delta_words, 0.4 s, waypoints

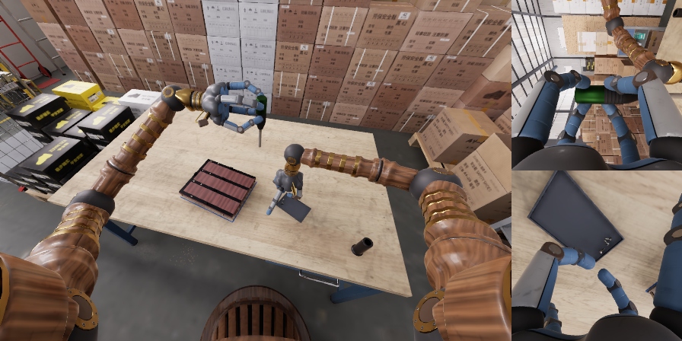R 152 790 504, 1 100 0, -77 0 64, 14, tips 0 -17 163, 144 0 159, 0 17 163, -144 0 160. L 12 321 516, 98 2 -19, -15 69 -71, 39, tips 0 31 176, 30 2 177, -1 -28 176, -28 -2 176. Base. Head 0 50. Camera 834, 0 77 64, 100 0 0

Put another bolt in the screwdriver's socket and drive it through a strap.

R left 1 cw 1 close 1t500501500i502500498m500500500r497500497 L right 41 up 14 away 6 tipaway 0 close 14t497480489i469480479m519531480r529519481 B500500500 E499501
